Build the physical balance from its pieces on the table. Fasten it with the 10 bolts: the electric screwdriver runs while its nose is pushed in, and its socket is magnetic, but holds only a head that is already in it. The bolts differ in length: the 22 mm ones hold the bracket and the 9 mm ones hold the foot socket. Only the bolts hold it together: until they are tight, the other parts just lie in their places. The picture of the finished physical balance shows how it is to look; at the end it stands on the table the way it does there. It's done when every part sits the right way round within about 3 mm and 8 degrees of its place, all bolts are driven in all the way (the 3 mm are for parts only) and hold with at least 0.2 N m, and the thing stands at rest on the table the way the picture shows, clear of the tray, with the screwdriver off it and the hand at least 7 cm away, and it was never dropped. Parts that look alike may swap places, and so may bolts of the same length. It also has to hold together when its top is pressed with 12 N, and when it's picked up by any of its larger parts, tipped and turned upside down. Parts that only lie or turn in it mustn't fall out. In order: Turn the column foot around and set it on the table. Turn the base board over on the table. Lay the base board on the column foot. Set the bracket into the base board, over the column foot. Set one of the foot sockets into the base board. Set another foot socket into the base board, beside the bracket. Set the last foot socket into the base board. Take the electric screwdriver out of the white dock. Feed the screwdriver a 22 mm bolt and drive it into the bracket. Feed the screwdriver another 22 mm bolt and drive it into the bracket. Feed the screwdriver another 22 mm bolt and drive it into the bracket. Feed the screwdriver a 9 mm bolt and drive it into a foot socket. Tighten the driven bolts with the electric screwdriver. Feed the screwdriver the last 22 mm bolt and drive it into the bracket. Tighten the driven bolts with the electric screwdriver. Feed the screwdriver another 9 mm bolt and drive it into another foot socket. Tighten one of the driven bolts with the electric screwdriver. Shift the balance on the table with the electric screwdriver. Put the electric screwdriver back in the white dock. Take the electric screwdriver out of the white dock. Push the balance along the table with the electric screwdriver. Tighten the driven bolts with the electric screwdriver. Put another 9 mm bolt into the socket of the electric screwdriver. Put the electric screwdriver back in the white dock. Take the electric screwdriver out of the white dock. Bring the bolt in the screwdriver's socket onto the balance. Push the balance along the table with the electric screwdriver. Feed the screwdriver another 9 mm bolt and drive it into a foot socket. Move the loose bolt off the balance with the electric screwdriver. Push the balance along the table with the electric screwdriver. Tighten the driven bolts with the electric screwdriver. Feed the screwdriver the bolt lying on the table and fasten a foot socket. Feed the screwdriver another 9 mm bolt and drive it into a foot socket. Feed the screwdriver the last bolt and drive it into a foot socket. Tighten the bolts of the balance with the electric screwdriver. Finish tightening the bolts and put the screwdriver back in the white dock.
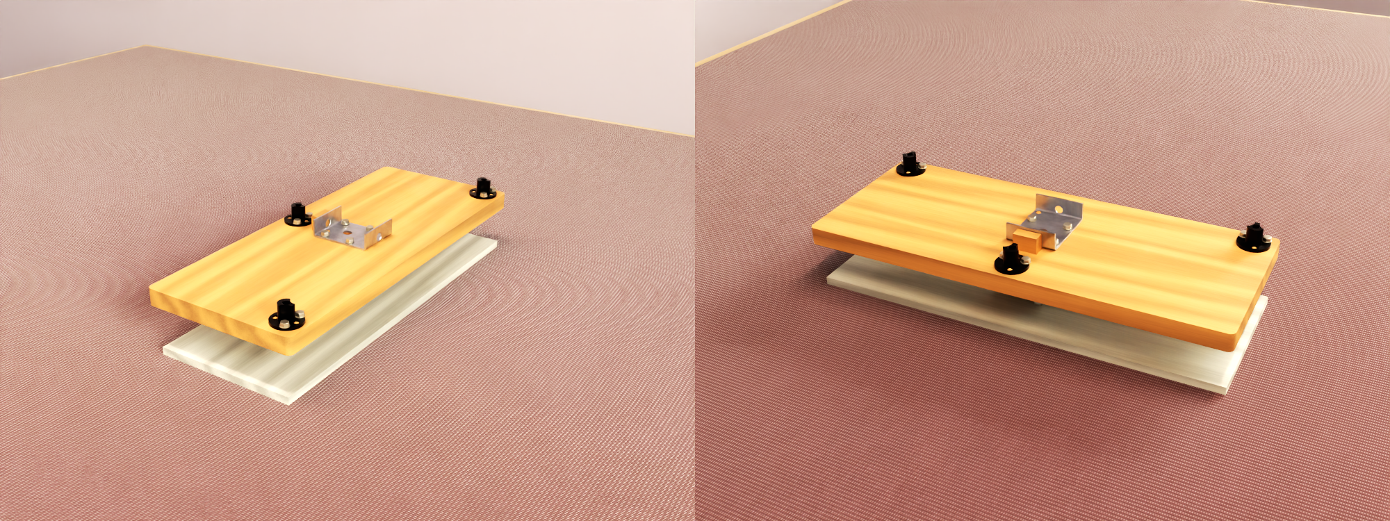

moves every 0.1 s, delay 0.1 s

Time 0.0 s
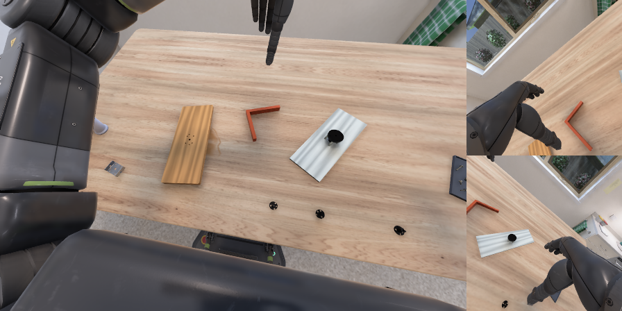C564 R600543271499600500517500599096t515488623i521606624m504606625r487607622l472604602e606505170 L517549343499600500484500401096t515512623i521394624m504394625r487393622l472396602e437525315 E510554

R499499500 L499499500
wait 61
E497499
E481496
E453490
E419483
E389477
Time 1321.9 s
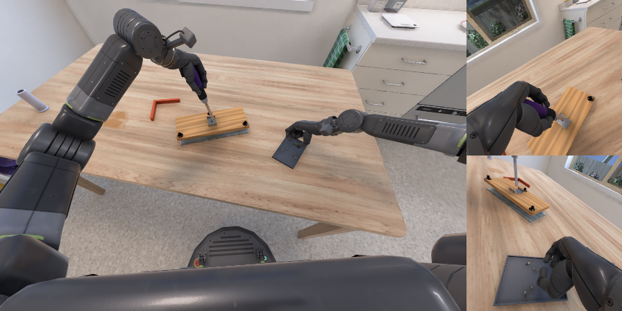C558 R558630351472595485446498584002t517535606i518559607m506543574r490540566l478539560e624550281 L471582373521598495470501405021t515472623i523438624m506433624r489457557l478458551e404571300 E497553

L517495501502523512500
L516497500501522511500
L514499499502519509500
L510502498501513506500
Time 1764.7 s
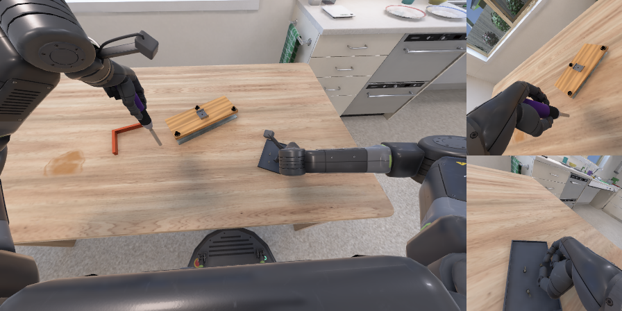C557 R546634337481595525576499565001t518535606i518560607m506543574r490540566l478539560e609567292 L437565331495600492524493403023t516472624i523434625m507434624r490457556l478458551e380552286 E497553

hold
hold
hold
hold
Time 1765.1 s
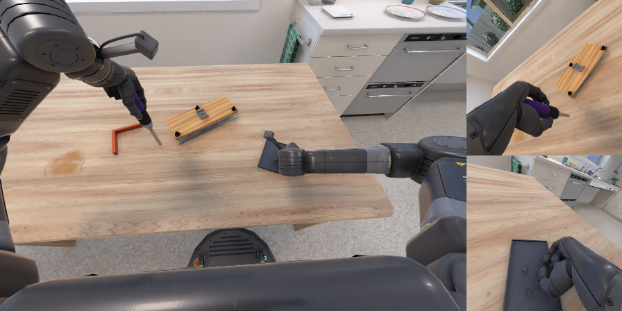C557 R546634337481595525576499565001t518535606i518560607m506543574r490540566l478539560e609567292 L437565331495600492524493403023t516472624i523434625m507434624r490457556l478458551e380552286 E497553

hold
R500499500
R500500500
R500501500
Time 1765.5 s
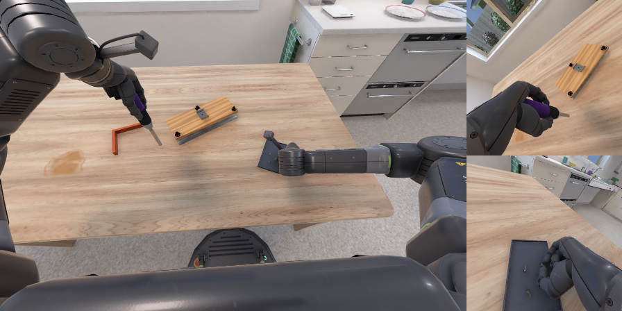C557 R546634338481595525576498565001t518535606i518560607m506543574r490540566l478539560e609567292 L437565331495600492524493403023t516472624i523434625m507434624r490457556l478458551e380552286 E497553

hold
R501501500
R500502500
R500502499
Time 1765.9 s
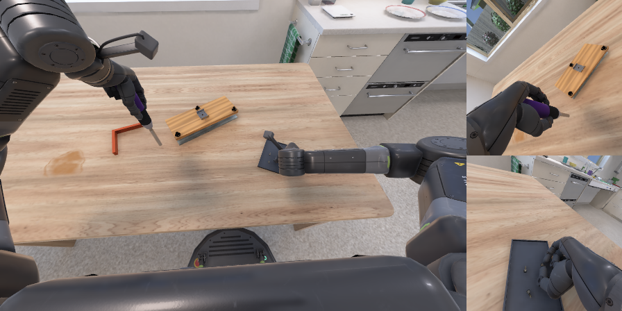C557 R546635338481595525576498565001t518535606i518560607m506543574r490540566l478539560e609567292 L437565331495600492524493403023t516472624i523434625m507434624r490457556l478458551e380552286 E497553

R500499499
Rt500499501
hold
hold
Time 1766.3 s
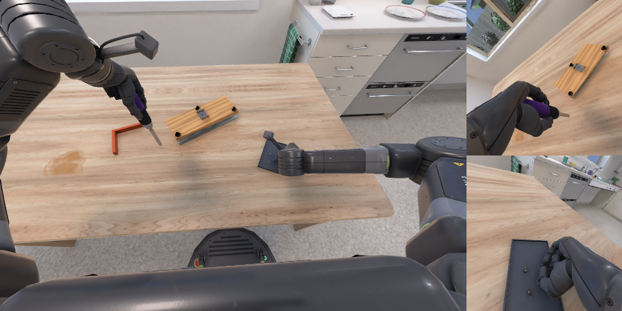C557 R546635338481595525576499565001t518535606i518560607m506543574r490540566l478539560e609567292 L437565331495600492524493403023t516472624i523434625m507434624r490457556l478458551e380552286 E497553

Rt500498501
hold
Lt501478492
R500500498
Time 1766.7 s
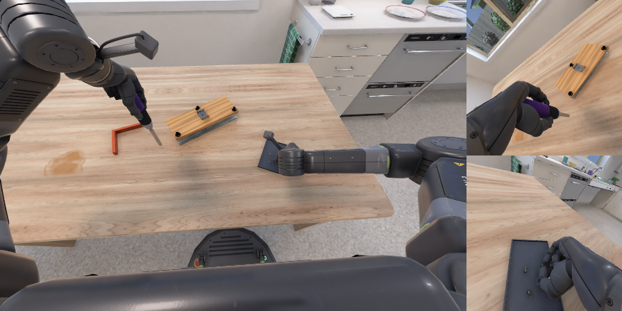C557 R546635338481595525576498565002t518535606i518560607m506543574r490540566l478539560e609567292 L437565331495600492524493403023t515472624i523434625m507434624r490457556l478458551e380552286 E497553

R500501498
R500502498t500504500i500496500
hold
Ri500495500
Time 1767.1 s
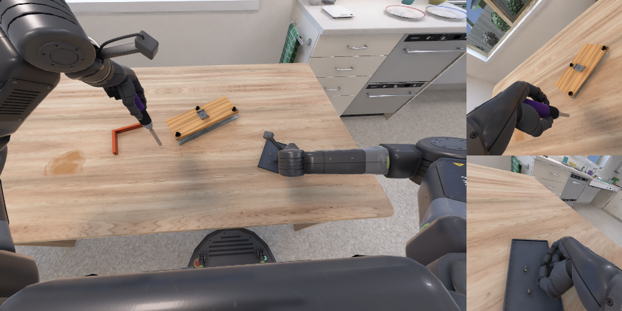C557 R546635338481595525576498565000t518537606i519557608m506543574r490540566l478539560e609568292 L437565331495600492524493403023t516472624i523434625m507434624r490457556l478458551e380552286 E497553

Ri500496500
Ri500496500
Rt499501500i500496500
Rt499503500
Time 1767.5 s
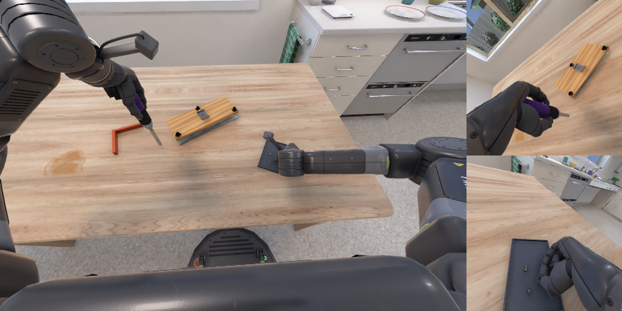C558 R553643338480595525575498566000t518539606i519553608m506543574r490540566l478539560e616576292 L444574330495600492525493403023t516472624i523434625m507434624r490457556l478458551e387560284 E497553

Rt499503501
R501500499t499500500
R501497500t500501499i501497498m500500498r500500498l501500498
R501494500m500500497r500500497
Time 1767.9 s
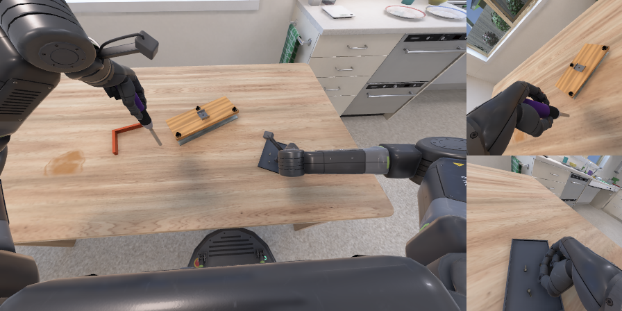C558 R553643338480595524575498566000t518539606i519552608m506543574r490540566l478539560e616576293 L444574330495600492525493403023t516472624i523434625m507434624r490457556l478458551e387560284 E497553

R500492499t500503499i501496498m500500497l501500497
R500492499m500500497r500500497
R500493499m500500497r500500497l500500498
R500494500t500503498m500500497l500500498
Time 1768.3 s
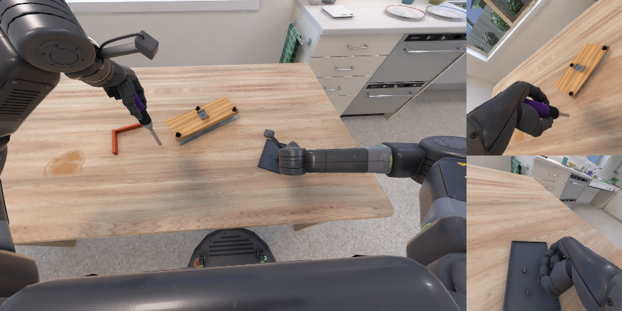C557 R546633338481595525576498565000t518539606i520552608m506543570r490540562l479539556e609567292 L437565331495600492524493403023t516472624i523434625m507434624r490457556l478458551e380552286 E497553

Rr499501498
Rm500501498l500501498
Ri500497498
Rr500501499
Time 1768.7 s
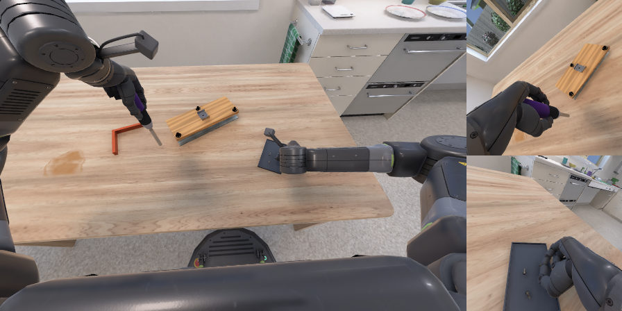C557 R546632338481595525576498565000t518539606i520551608m506544567r490541559l479540554e610566292 L437565331495600492524493403023t516472624i523434625m507434624r490457556l478458551e380552286 E497553

hold
hold
hold
Rt501503498
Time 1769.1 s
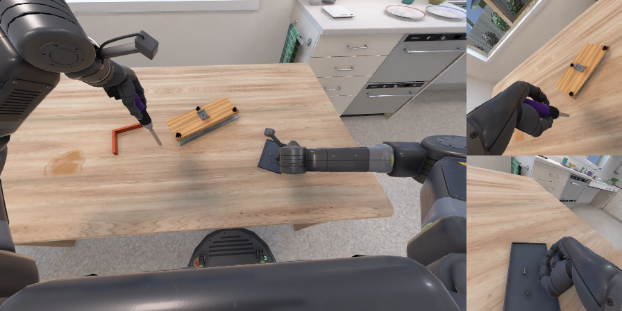C557 R546632338481595525576498565000t518539606i519551608m506544566r490542559l479540553e610566292 L437565331495600492524493403023t516472624i523434625m507434624r490457556l478458551e380552286 E497553

hold
hold
hold
hold
